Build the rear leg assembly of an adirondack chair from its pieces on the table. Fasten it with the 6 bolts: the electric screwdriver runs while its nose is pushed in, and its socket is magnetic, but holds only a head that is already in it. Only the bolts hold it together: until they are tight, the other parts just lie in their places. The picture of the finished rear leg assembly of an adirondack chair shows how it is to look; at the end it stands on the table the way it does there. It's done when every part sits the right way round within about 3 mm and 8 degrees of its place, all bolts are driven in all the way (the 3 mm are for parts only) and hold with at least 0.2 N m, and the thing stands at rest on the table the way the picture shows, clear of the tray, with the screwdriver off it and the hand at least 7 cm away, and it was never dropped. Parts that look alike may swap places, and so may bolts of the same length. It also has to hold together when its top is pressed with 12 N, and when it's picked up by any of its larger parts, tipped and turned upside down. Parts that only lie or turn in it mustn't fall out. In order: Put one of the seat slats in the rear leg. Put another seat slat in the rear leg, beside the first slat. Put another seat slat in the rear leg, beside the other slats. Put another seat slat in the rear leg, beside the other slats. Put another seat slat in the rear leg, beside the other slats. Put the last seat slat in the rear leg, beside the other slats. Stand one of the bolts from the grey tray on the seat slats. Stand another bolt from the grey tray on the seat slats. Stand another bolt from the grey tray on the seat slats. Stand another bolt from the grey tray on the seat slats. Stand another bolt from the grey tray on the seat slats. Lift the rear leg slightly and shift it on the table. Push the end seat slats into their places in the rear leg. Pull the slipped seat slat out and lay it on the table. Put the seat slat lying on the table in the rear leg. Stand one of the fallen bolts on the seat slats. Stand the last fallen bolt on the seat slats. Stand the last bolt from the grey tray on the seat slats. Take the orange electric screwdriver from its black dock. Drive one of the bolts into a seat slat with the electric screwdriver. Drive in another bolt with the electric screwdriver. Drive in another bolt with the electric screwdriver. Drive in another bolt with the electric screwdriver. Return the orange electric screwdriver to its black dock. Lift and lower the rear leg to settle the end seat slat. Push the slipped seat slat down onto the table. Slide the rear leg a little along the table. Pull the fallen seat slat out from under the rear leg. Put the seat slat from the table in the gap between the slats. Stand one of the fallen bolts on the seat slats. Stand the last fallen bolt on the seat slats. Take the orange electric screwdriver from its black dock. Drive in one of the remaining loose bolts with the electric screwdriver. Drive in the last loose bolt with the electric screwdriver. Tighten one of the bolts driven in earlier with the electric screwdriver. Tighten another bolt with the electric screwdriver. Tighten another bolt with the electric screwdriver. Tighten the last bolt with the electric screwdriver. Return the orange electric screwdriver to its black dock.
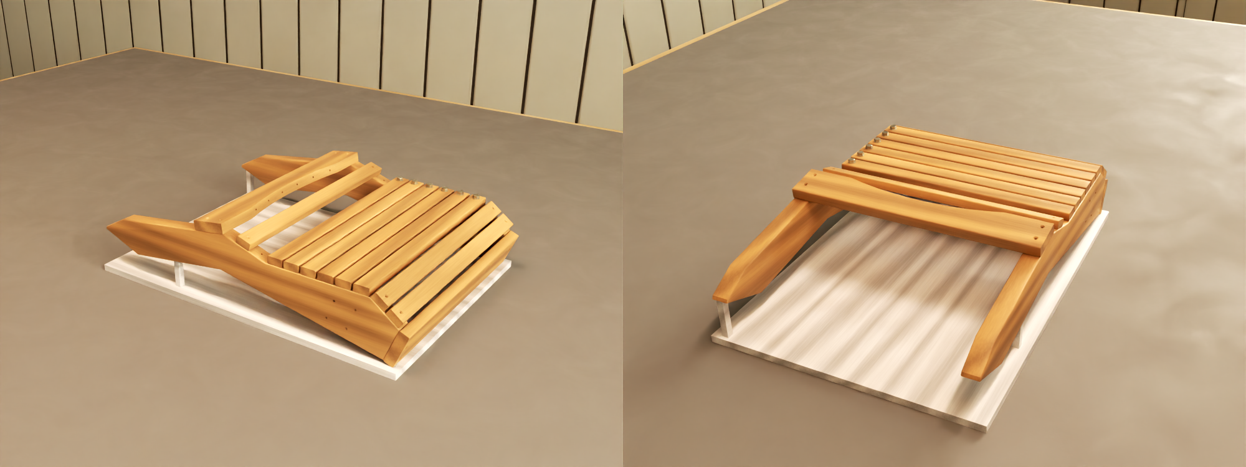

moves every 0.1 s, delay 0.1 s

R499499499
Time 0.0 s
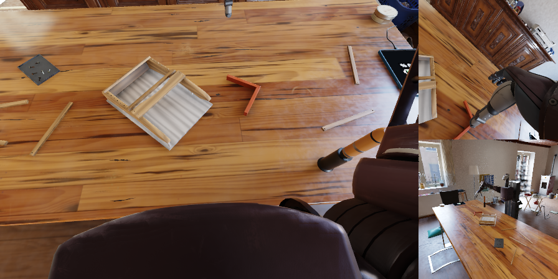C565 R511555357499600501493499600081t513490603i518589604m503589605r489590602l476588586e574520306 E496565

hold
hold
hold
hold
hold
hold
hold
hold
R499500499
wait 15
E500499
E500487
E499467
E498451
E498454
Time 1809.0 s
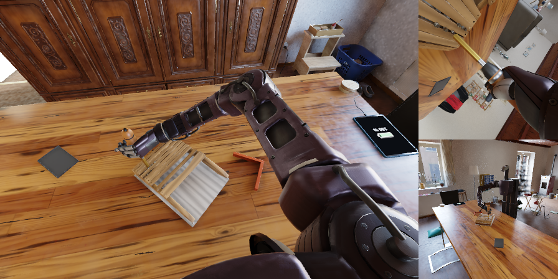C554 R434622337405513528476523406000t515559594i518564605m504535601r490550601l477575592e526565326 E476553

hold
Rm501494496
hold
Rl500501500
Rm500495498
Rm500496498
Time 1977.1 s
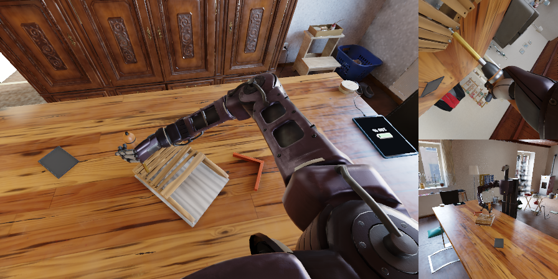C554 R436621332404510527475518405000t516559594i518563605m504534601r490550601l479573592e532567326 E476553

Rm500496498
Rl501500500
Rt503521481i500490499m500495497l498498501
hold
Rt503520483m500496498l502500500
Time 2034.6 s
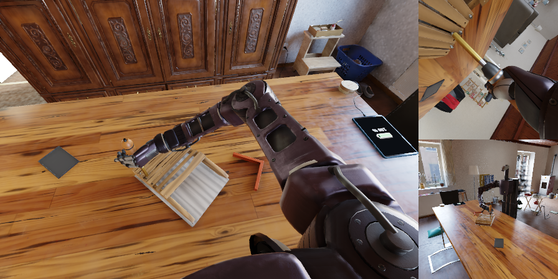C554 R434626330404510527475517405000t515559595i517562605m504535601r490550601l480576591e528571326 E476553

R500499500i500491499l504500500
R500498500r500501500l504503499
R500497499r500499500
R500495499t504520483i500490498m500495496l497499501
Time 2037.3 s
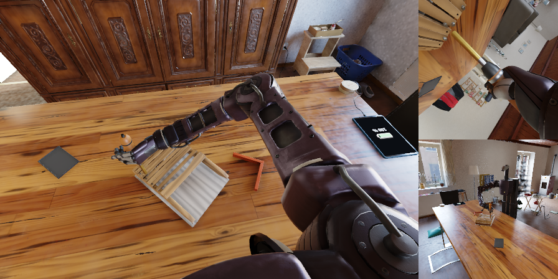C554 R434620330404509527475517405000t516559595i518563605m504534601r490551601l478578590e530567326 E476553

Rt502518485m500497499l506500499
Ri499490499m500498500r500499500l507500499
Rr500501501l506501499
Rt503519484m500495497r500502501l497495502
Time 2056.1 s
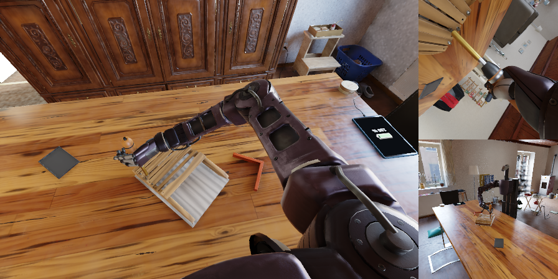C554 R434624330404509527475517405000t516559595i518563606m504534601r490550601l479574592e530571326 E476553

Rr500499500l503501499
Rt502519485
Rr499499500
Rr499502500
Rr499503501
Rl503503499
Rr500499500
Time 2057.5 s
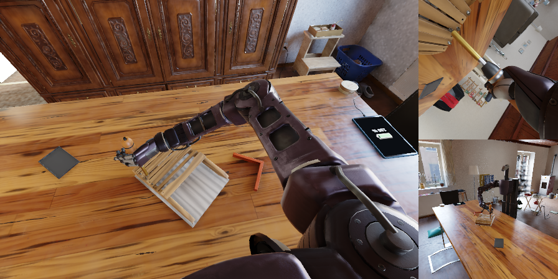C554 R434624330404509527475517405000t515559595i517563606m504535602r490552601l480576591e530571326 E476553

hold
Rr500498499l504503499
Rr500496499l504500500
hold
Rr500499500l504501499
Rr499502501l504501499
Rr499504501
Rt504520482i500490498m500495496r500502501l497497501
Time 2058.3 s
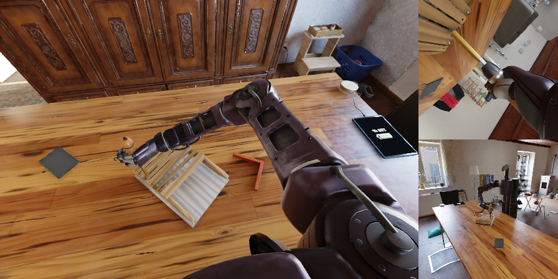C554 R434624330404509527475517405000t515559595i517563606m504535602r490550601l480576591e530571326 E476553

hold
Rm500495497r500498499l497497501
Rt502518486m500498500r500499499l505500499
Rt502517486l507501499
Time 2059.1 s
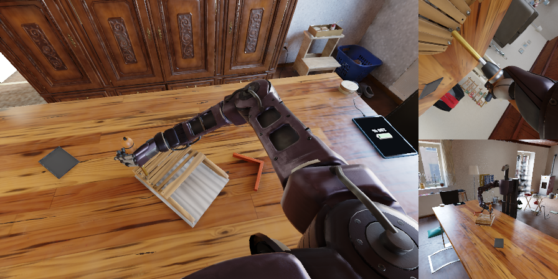C554 R434624330404509527475517405000t516559594i518563605m504535602r490550601l480573592e530571326 E476553

Rr499504501l506502499
Rm500497499
Rl504500499
Rr500499500l503501499
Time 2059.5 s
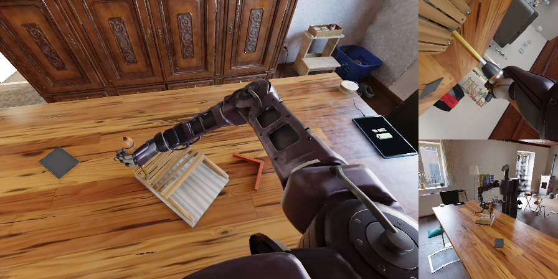C554 R434624330404509527475517405000t516559594i518563605m504535602r490552602l480575591e530571326 E476553

Rt502518486r500498499
Rt503519484m500495497r500497499l497498501
Rr500499500
Rr500499500
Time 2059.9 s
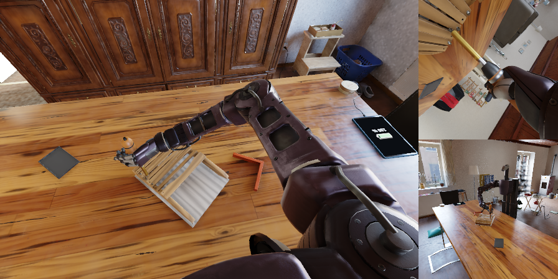C554 R434624330404509527475517405000t516559595i518563605m504535601r490551601l479573592e530571326 E476553

Rt502518485m500496498r500501500l506501499
Rr500502500
hold
Rr500499500l503501499
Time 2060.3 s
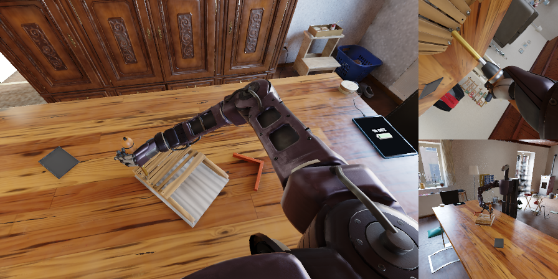C554 R434624330404509527475517405000t516559594i518563605m504535601r490552601l481574591e530571326 E476553

Rt502518486r500497499
hold
Rt503519484m500495497r500499500l496498501
Rt504520483
Rt502519484m500497498r499501501l503500500
Rt502518485r499503501l506500499
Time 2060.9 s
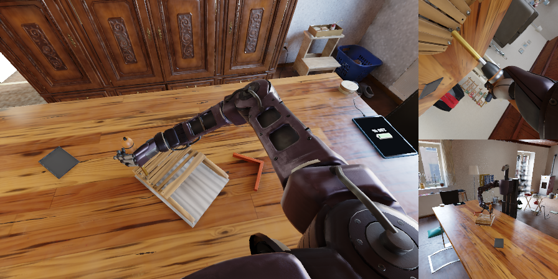C554 R434624330404509527475517405000t516559594i518563605m504534601r490550601l477572592e530571326 E476553

Rm500497499l507501499
Rr500503501l504501499
Rt503519484m500495498r500501500l497499501
Rt502518486i499491499m500496498l503501500
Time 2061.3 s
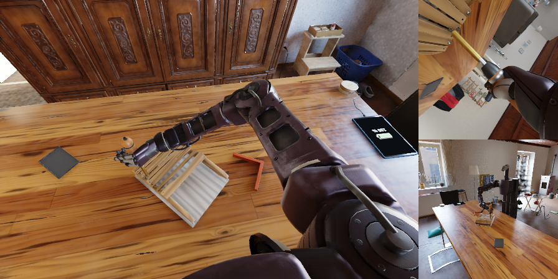C554 R434624330404509527475517405000t516559594i518563605m504535602r490552602l480575591e530571326 E476553

Rr500499499
R500500499i499490499r500498499
R499501498500500500500t502519485r500497499
R499502498
hold
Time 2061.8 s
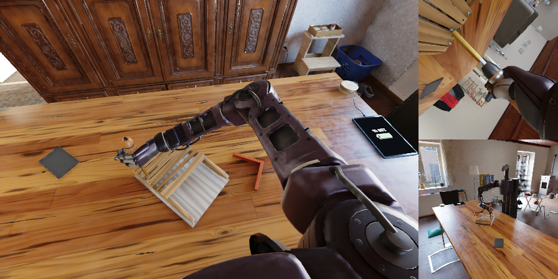C554 R434624330404509527475517405000t515559595i517563606m504535602r490550601l481573592e530571325 E476553

R500501498r499501500
R501501498r499501501
R501502499
hold
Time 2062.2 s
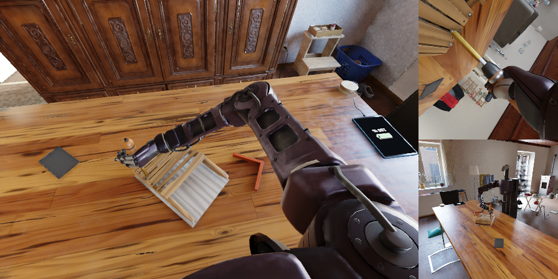C554 R434625330404509527475517405000t515559595i517563606m504535602r490551601l480573592e530572325 E476553

R500501499r500502500
hold
R499502499
R499503499m500497498r500497499
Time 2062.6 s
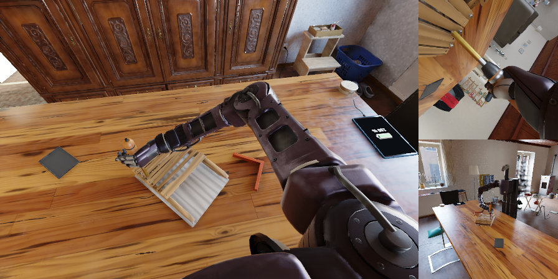C554 R434625330404509527475517405000t515559595i517563606m504535602r490552601l480574592e529572325 E476553

Rr500496499
R500503499t503519484
Rm500497499r500499500
R500503499r499502501
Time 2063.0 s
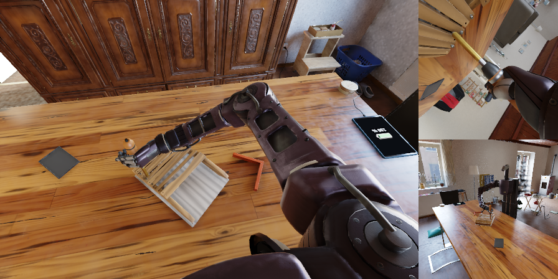C554 R434626330404509527475517405000t515559595i517563606m504534601r490549601l480574592e529572325 E476553

Rt502518485
Rl503503499
R500502498t502518486m500496498
Rl504502499
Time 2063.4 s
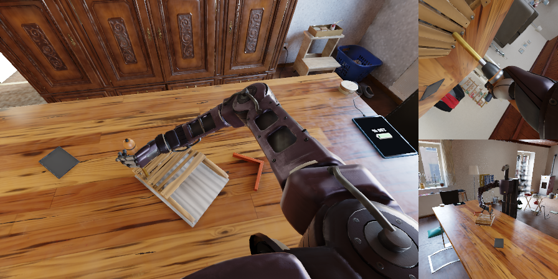C554 R434626330404509527475517405000t515559594i517563606m504535602r490552602l480574592e529572325 E476553

hold
Ri500491499
Rt503519485l504502499
hold
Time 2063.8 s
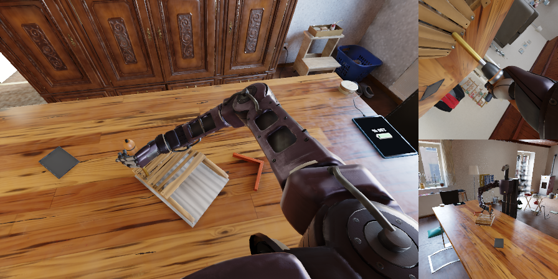C554 R434627330404509527475517405000t515559595i517563606m504535602r490552602l480575591e529572325 E476553

Rl504501499
Rl504502499
hold
Rl505500500
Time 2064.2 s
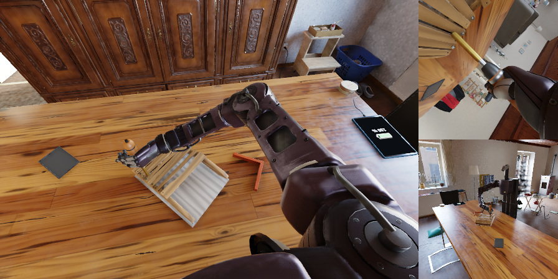C554 R434627330404509527475517405000t515559595i517563606m504535602r490552602l480576591e529572325 E476553

Rl505502499
Rl505501499
hold
hold
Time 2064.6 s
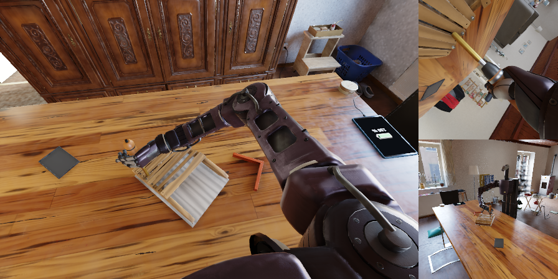C554 R434627330404509527475517405000t515559595i517563606m504535602r490551602l480576591e529572325 E476553

hold
Rl505503499
Rl505499500
Rl505502499
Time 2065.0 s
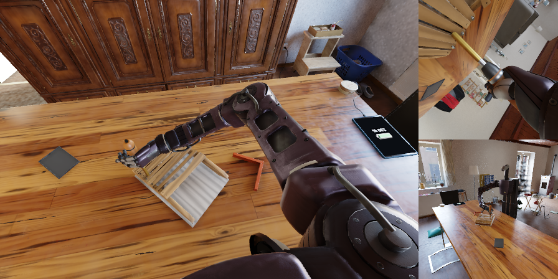C554 R434627330404509527475517405000t515559595i517563606m504535602r490552602l480578590e529572325 E476553

Rl505501499
Rl505501499
hold
hold
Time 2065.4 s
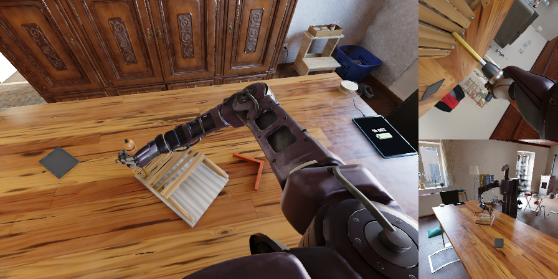C554 R434627330404509527475517405000t515559595i517563606m504535602r490551602l480577591e529572325 E476553

Rl506501499
Rl506502498
hold
hold
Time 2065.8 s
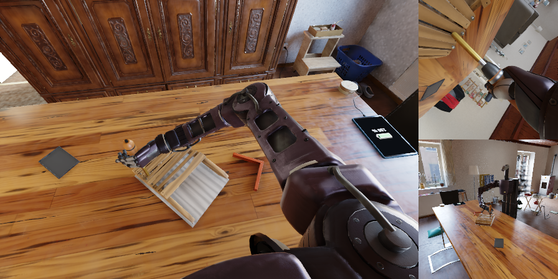C554 R434627330404509527475517405000t515559595i517563606m504535602r490552602l480577591e529572325 E476553

Rl506497500
Rt504521482i501490498m500494495l497494502
Rt503520483i500491498m500495496l502496501
Rm500495497r500501500l502499500
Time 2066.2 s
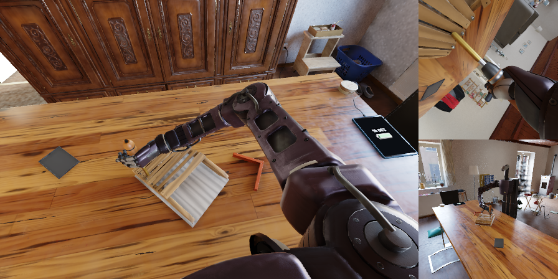C554 R434627330404509527475517405000t515559595i518562605m504534601r490551601l479574592e529572325 E476553

Rt503519484i500491499m500497499l505501499
Ri500490499
Rr500499500l502501500
Rt503518485r500498499
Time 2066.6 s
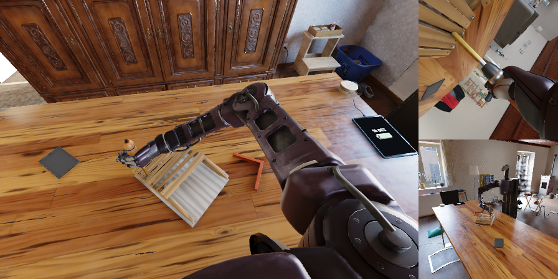C554 R434627330404509527475517405000t515559594i518563605m504534601r490552601l480574591e529572325 E476553

hold
Rr500501500l502501500
Ri500491499r500501500l502502499
hold
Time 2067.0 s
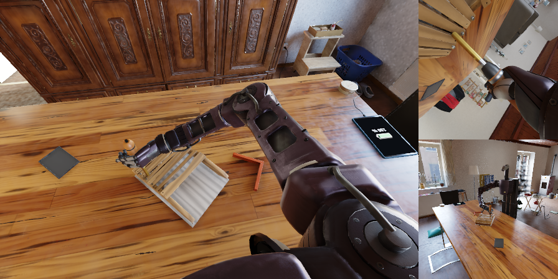C554 R434627330404509527475517405000t515559594i518563605m504534601r490550601l480576591e529572325 E476553

Rm500497499r500499500
Rr500498500l502502499
hold
Rm500496498r499501500
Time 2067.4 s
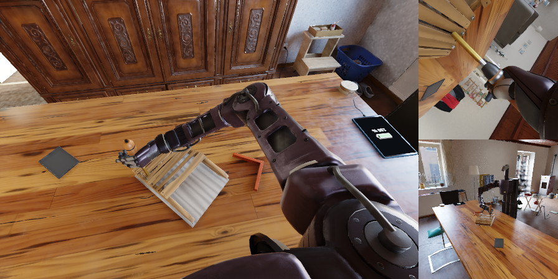C554 R434627330404509527475517405000t515559594i518563606m504535602r490550601l480577591e529572325 E476553

Rr499503501
Rt503518486
Rr500499500
Rr500499500
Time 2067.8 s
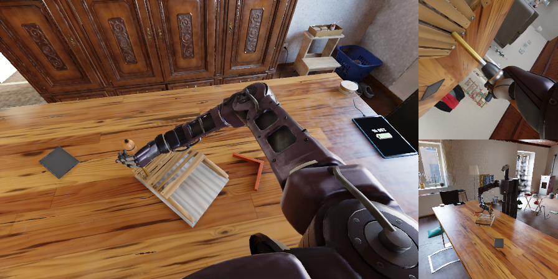C554 R434627330404509527475517405000t516559595i518563606m504535602r490552602l480577591e529572325 E476553

Rt503519485i499491499
Rr500502500
hold
Rr499501500
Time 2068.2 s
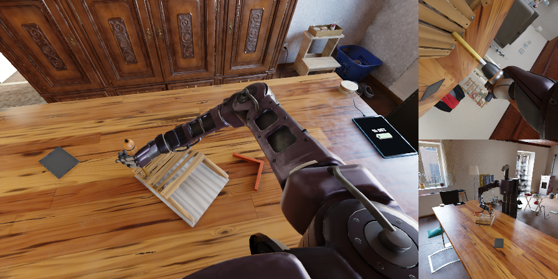C554 R434627330404509527475517405000t515559595i517563606m504535602r490551601l480577591e529572325 E476553

Rr500497499l503502499
hold
R500500498
R500498499m500497498r499500500l503502499
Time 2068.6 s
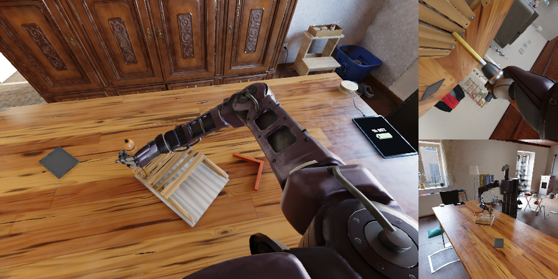C554 R434627330404509527475517405000t515559595i517563606m504535602r490550601l480578590e529572325 E476553

R499497499l503503499
R499497499r499501501
R499495498
R500493499r500501501
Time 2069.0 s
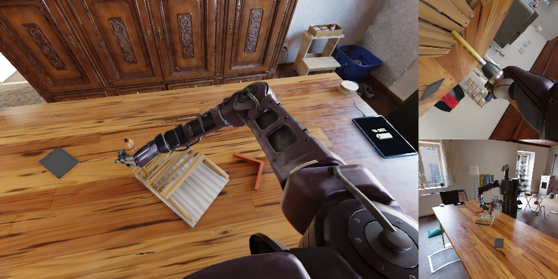C554 R434626330404509527475517405000t516559595i517563606m504535601r490550601l480579590e529572325 E476553

R500492499r500503501l503501499
R500493499
R499493498
R499493498r499500500
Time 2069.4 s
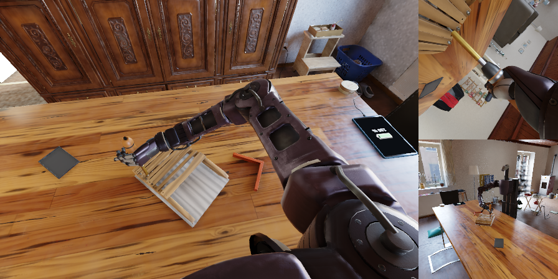C554 R434623330404509527475517405000t516559595i517563606m504535601r490552602l480578590e530570326 E476553

R499493498m500497499r500499499
R500494498
R500495499
Rr500498500
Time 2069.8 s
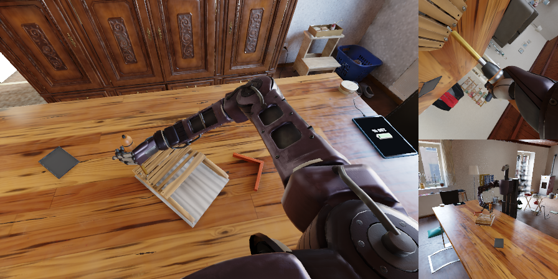C554 R434621330404509527475517405000t515559595i517563606m504535602r490551601l480578590e531569326 E476553

R499498499
hold
Rr499503501l503502499
Rr499504501
hold
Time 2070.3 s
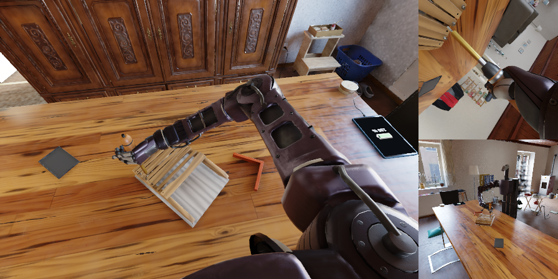C554 R434621330404509527475517405000t515559595i517563606m504535602r490550601l480578590e531568326 E476553

Rr500499499l503503499
Rr500496499l503503498
Ri500492499r500495498
Rr500497499l503502499
